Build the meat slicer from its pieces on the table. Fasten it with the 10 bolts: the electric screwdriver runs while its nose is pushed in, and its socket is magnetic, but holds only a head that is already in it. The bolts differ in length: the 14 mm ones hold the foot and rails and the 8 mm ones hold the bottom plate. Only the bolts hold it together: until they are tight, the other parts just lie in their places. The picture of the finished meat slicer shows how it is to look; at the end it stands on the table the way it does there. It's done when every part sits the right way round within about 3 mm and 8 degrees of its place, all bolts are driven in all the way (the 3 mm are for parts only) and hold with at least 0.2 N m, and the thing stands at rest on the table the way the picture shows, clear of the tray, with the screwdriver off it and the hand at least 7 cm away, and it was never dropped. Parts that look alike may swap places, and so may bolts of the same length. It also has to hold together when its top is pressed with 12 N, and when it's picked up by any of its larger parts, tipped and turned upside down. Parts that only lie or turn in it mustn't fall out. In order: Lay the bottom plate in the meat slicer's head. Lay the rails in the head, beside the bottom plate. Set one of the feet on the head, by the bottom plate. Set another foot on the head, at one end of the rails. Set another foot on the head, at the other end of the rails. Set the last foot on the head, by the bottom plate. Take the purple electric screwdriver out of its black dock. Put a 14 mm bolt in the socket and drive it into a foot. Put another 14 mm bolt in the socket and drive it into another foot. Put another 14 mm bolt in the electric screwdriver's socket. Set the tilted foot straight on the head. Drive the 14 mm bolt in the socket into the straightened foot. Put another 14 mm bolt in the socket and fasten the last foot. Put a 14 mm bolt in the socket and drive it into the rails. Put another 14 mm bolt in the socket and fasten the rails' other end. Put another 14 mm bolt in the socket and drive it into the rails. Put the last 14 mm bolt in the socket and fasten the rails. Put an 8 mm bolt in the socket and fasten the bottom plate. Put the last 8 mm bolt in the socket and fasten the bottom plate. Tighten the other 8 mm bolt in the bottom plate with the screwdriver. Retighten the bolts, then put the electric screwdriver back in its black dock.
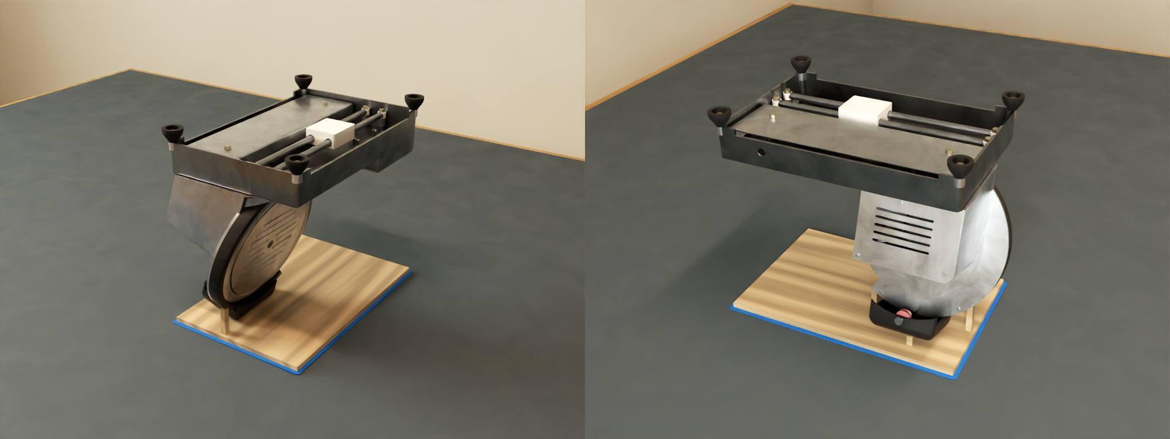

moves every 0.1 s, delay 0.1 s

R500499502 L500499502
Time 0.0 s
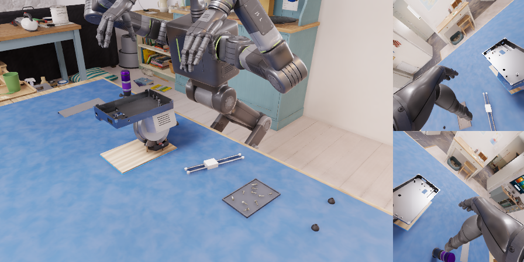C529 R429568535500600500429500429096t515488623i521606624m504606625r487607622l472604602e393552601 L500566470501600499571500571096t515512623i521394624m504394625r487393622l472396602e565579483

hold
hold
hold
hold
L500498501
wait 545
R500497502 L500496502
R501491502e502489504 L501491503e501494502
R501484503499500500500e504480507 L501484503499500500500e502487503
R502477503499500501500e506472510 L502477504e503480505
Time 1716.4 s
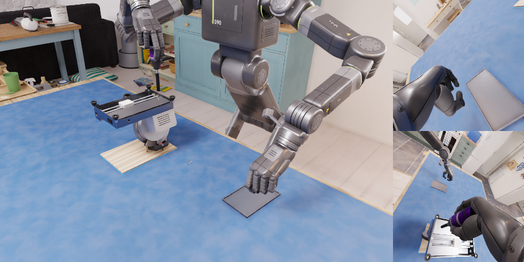C529 R465570500503600501542500409028t518526625i524570625m507569625r490543556l478542551e430566581 L541637417501600499582500557003t517467606i518440608m507457574r490460566l478460559e617565478

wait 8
Ri498485496
hold
Rt501533487
hold
hold
hold
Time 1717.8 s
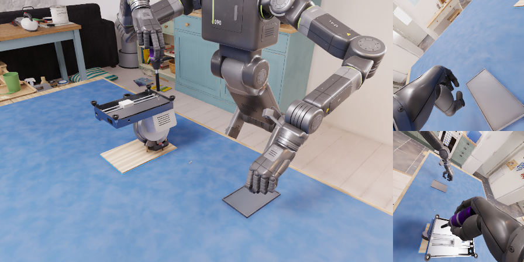C529 R465570500503600501542500409028t517527625i524570625m507569625r490543556l478542551e430566581 L541637417501600499582500557003t517467606i518440608m507457574r490460566l478460559e617565478

hold
Rt503533487
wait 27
Rm499483492
hold
hold
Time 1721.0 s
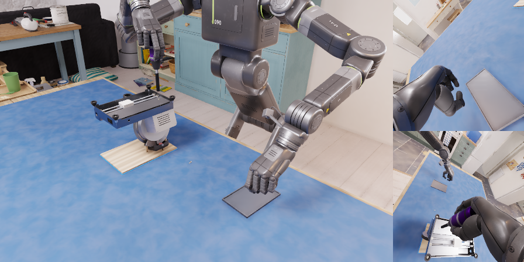C529 R465570500503600501542500409028t517527625i524570625m506569625r490543556l478542551e430566581 L541637417501600499582500557003t517467606i518440608m507457574r490460566l478460559e617565478

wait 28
Rm500483493
hold
hold
hold
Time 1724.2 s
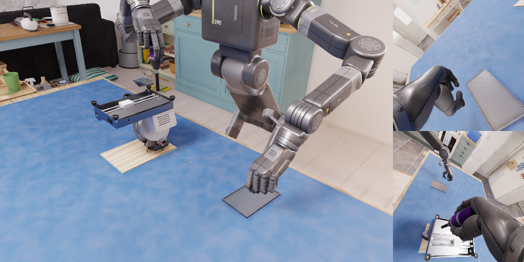C529 R465570500503600501542500409028t517527625i524570625m506569625r490543556l478542551e430566581 L541637417501600499582500557003t517467606i518440608m507457574r490460566l478460559e617565478

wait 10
R500496501 L499497502
R500493501 L498495504
R497489501498500500500 L494494509
R494486500496501501500 L488495516
R490484499493503501500 L480497525
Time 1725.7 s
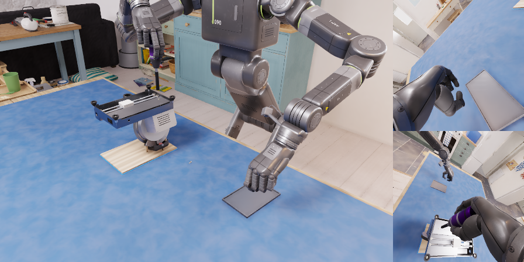C529 R465568500503600501543499409028t517527625i524570625m506569625r490543556l478542551e430565580 L540636418500600499582500557003t517467606i518440608m507457574r490460566l478460559e617565478

R487483497491504501500 L473499533
R484485496492503501500 L466502540
R482487495493502501500 L462504544500500501500
R482489494495500501500 L462505545
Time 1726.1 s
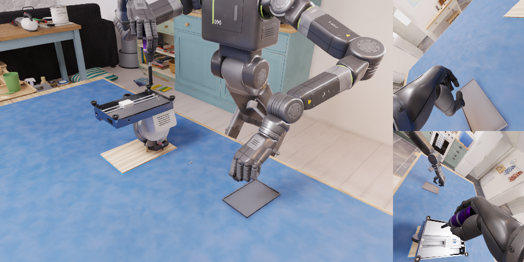C529 R460563498502600490539490408028t517527625i524570625m506569625r490543556l478542551e429564582 L529636429501600499582500557003t517467606i518440608m507457574r490460566l478460559e616567478

R482491494 L462504547499500501500
R484493494501498500500 L462503547
R485494495503497500500 L461504548
R487495494505497499500 L461505547e473529505
